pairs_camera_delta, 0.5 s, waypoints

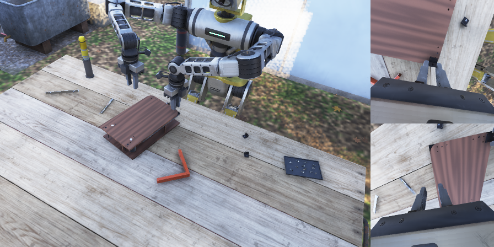R -234 -175 1218, -6 72 69, 79 46 -40, 29. L -43 -81 1236, -6 71 70, 64 -51 57, 19. Base. Camera 921, 6 -71 -70

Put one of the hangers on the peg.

L: position x=+1 y=+10 z=+10 grip=-7 | base forward=+0 left=+0 turn_left=+0.0
